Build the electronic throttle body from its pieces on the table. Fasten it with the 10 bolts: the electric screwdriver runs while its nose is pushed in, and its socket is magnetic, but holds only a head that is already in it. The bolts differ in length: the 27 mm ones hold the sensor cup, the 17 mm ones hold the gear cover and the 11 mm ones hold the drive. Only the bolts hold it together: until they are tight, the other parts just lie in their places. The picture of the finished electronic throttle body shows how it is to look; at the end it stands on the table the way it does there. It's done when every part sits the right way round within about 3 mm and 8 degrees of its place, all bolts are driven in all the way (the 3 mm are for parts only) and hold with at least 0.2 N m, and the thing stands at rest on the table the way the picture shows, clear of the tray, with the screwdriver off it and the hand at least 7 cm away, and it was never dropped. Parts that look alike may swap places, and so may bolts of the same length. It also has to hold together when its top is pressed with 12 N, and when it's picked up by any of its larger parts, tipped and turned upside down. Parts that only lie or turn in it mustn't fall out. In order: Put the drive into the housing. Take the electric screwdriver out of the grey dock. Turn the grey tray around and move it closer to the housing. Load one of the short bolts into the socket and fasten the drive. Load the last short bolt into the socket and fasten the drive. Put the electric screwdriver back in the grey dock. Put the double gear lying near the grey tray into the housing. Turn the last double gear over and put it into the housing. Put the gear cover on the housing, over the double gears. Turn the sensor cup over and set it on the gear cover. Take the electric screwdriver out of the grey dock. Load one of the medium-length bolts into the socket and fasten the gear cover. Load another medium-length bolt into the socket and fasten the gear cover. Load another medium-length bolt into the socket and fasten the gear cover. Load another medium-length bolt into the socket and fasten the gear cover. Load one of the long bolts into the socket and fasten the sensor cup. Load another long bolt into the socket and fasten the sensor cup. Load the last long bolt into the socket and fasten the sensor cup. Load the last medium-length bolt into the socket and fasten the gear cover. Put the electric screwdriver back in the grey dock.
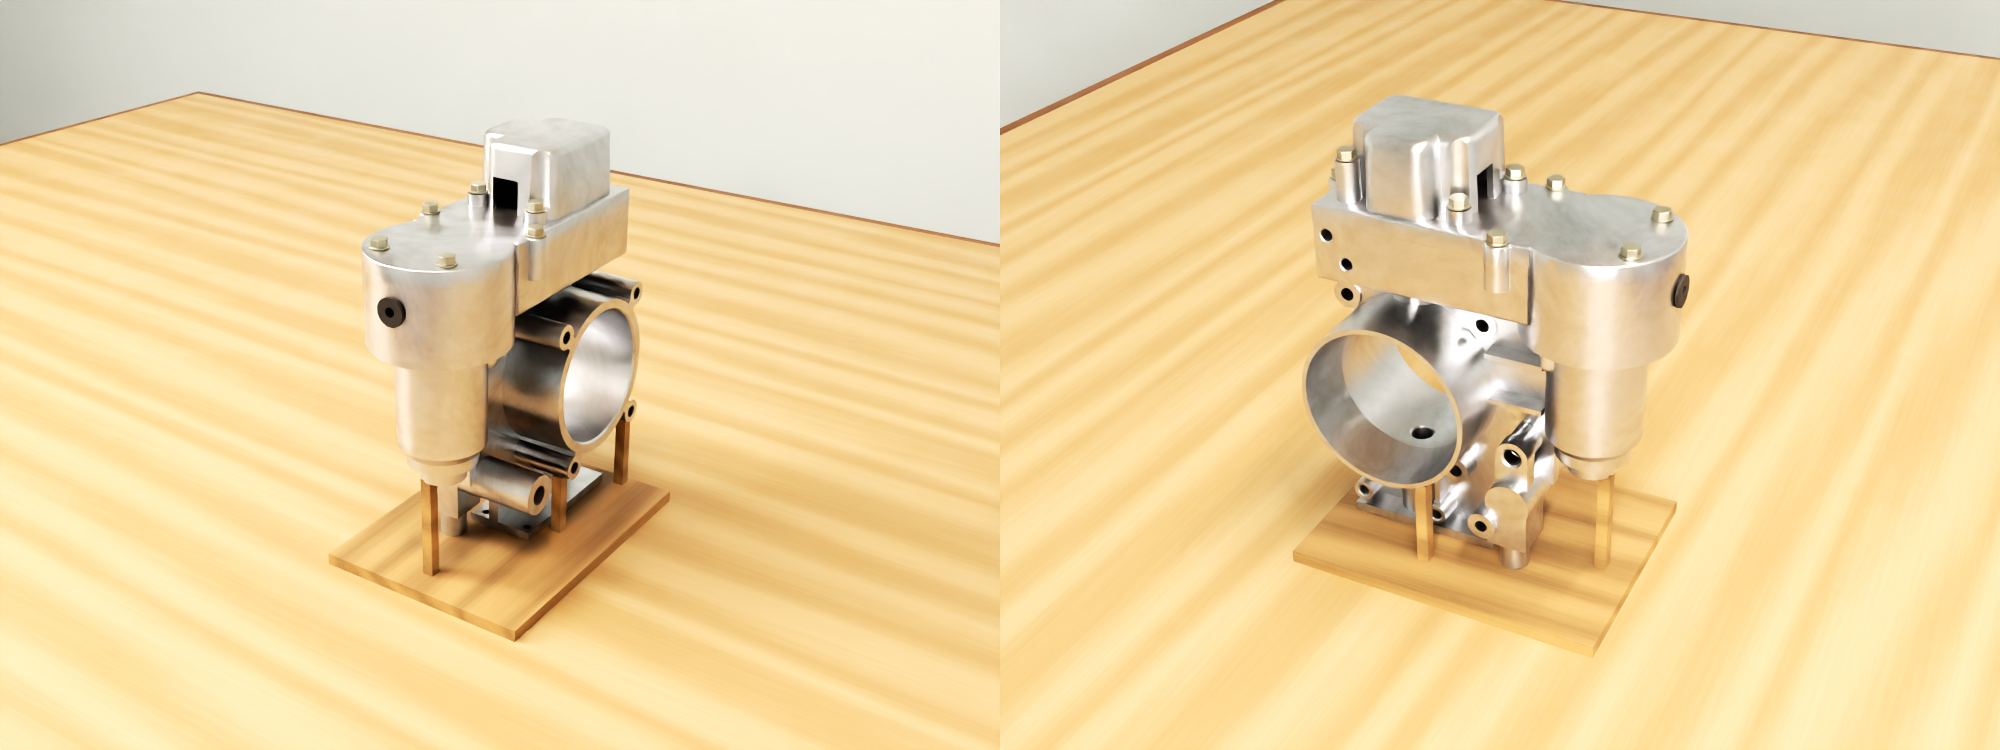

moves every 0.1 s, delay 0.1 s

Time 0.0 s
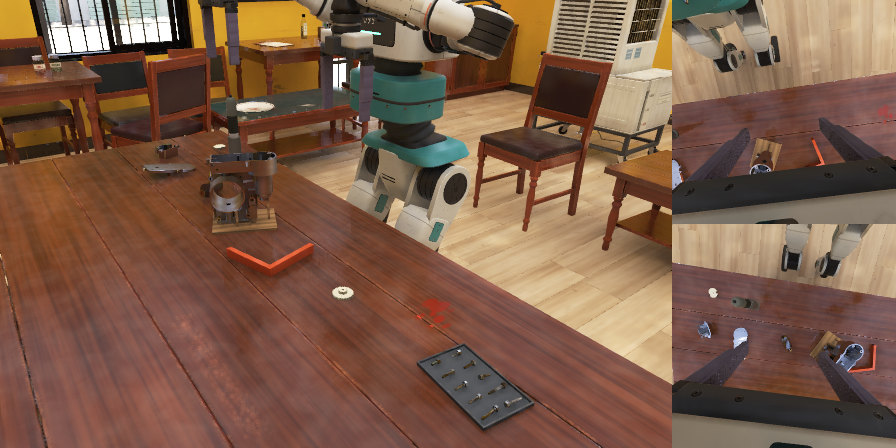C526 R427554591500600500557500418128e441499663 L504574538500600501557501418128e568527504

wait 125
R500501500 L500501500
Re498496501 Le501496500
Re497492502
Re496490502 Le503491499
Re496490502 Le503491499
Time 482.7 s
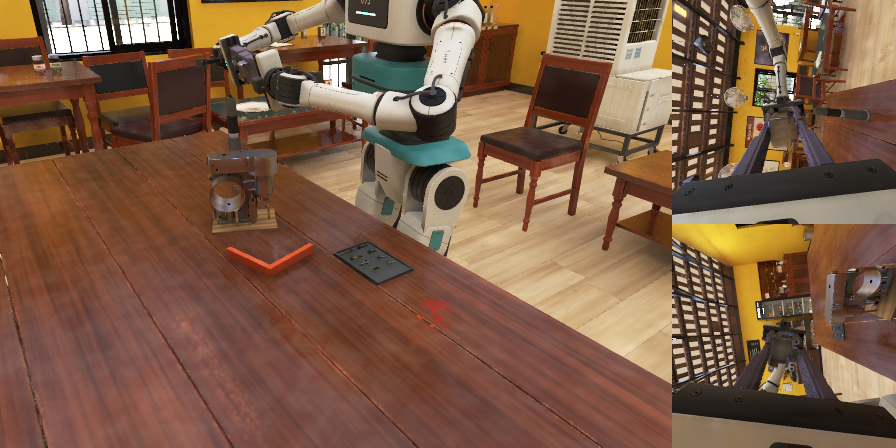C526 R447557582542500409523597510052e457545707 L447558581458501591523597510050e544561488

L500500500500500500490
L500500500
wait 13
R500501500500500500514
hold
R500500500
hold
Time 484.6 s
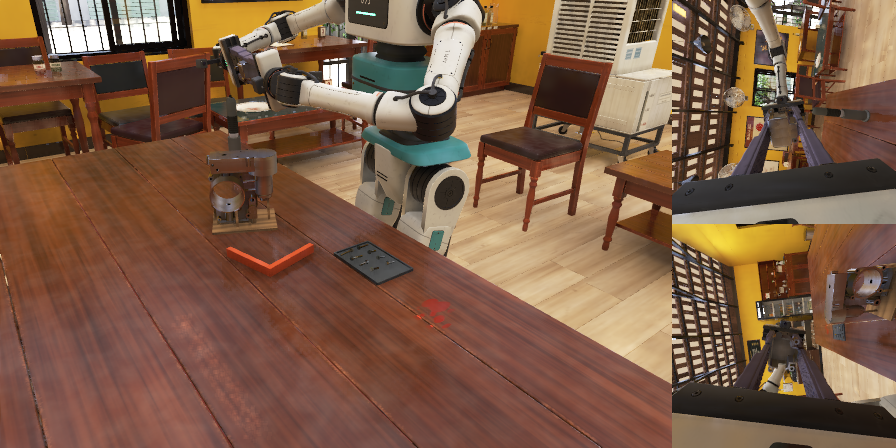C526 R447557582542500409523597510052e457545707 L447558581458501591523597510050e544561488

hold
hold
hold
hold
hold
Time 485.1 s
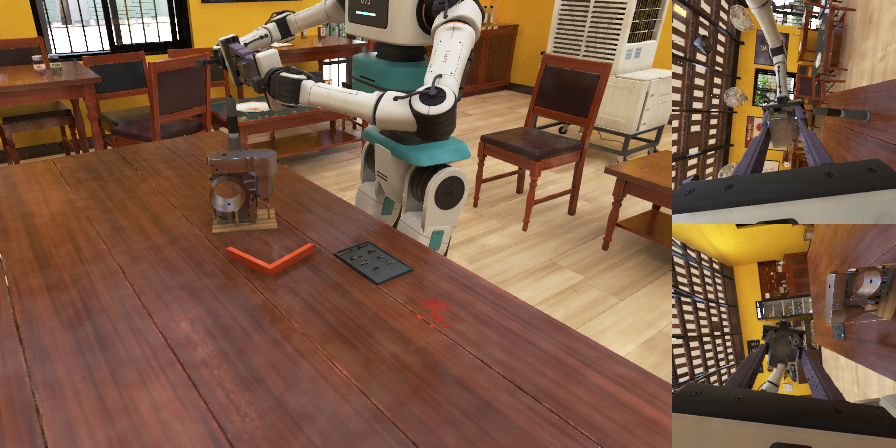C526 R447557582542500409523597510066e457545707 L447557581458501591523597510050e544561488

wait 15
R499500502
R497499506
R494499512
R492500517501500500500
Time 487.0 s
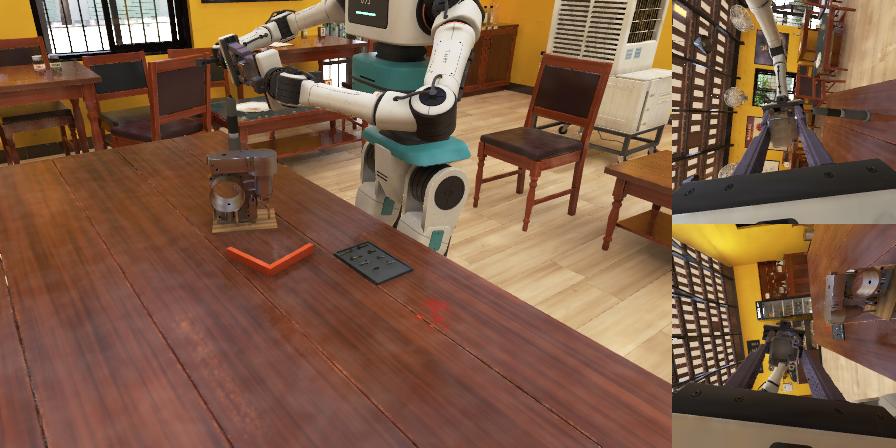C526 R446557584542500409523597510066e457544707 L447557581458501591523597510050e544561488

R490502519504500502500 L499502498498500500500
R491502517508500504500 L498505494493500499500
R494504513515499507500 L496510486485501498500
R497507509521499510500 L493516478477502497500
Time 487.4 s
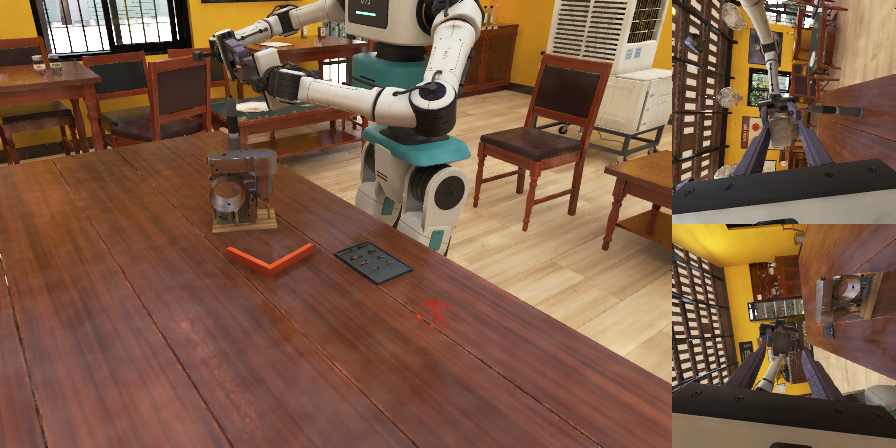C526 R442558591542510410519596520066e459540711 L447559579458508590524597502050e543559487

R498508505525500513500 L491521471472503495500
R498509504528500514500 L492522467469503495500e481452490
R498508505529500514500 L493522464467504494500
R497508506529500514500 L493521463466505493500
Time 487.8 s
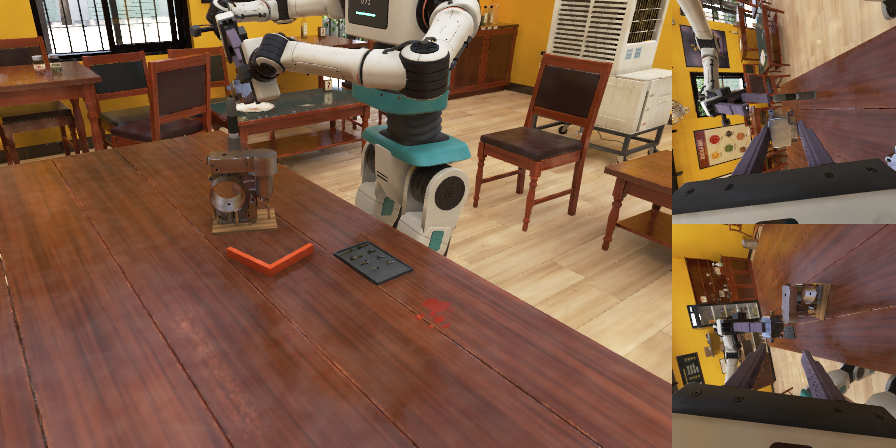C526 R441562594537552423501583556066e457531711 L443568566464548580528587460050e537541482

R496507506529500514500 L493520464467507493500
R497507506529500514500e479475469 L493519463468508493500
R497506506529500514500 L494517463468508491500
R496504507529500514500 L494516462468509490500
